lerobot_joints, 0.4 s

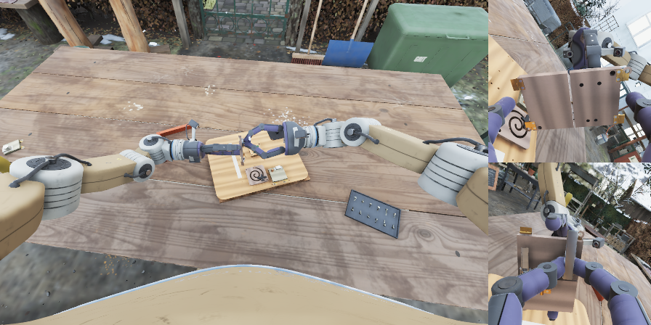R joints 56 22 -78 55 -28 56 96, 445 -13 170, -6 100 -4, 86 7 50, 0, tips 0 -8 144, 0 4 145. L joints 54 17 -108 42 37 62 -129, 440 21 134, -1 -100 0, -50 0 87, 115, tips 0 67 146, 0 -65 147. Torso joints 516. Base. Head 0 57. Camera 91 0 612, 54 0 -84, 0 -100 0
{"right_j1.pos": 55.6, "right_j2.pos": 22.4, "right_j3.pos": -77.8, "right_j4.pos": 54.7, "right_j5.pos": -27.7, "right_j6.pos": 56.3, "right_j7.pos": 95.5, "right_grip.pos": 0, "right_thumb_x.pos": 0.0, "right_thumb_y.pos": -8.0, "right_thumb_z.pos": 144.4, "right_index_x.pos": 0.0, "right_index_y.pos": 4.5, "right_index_z.pos": 145.3, "left_j1.pos": 53.8, "left_j2.pos": 17.2, "left_j3.pos": -107.8, "left_j4.pos": 41.6, "left_j5.pos": 37.0, "left_j6.pos": 61.8, "left_j7.pos": -129.2, "left_grip.pos": 91, "left_thumb_x.pos": 0.0, "left_thumb_y.pos": 66.6, "left_thumb_z.pos": 146.2, "left_index_x.pos": 0.0, "left_index_y.pos": -65.1, "left_index_z.pos": 146.9, "t1.pos": 516.3, "forward.pos": 0.0, "left.pos": 0.0, "turn_left.pos": 0.0, "pan.pos": -0.1, "tilt.pos": 57.0}

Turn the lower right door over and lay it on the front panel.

{"right_j1.pos": 55.8, "right_j2.pos": 23.7, "right_j3.pos": -78.0, "right_j4.pos": 54.8, "right_j5.pos": -28.2, "right_j6.pos": 57.5, "right_j7.pos": 95.2, "right_grip.pos": 0, "right_thumb_x.pos": 0.0, "right_thumb_y.pos": 9.9, "right_thumb_z.pos": 134.4, "right_index_x.pos": 0.0, "right_index_y.pos": -20.8, "right_index_z.pos": 129.4, "left_j1.pos": 54.0, "left_j2.pos": 22.9, "left_j3.pos": -107.4, "left_j4.pos": 43.4, "left_j5.pos": 37.7, "left_j6.pos": 65.4, "left_j7.pos": -127.1, "left_grip.pos": 91, "left_thumb_x.pos": 0.0, "left_thumb_y.pos": 66.6, "left_thumb_z.pos": 146.2, "left_index_x.pos": 0.0, "left_index_y.pos": -65.1, "left_index_z.pos": 146.9, "t1.pos": 516.3, "forward.pos": 0.0, "left.pos": -0.1, "turn_left.pos": 0.0, "pan.pos": -0.1, "tilt.pos": 57.0}
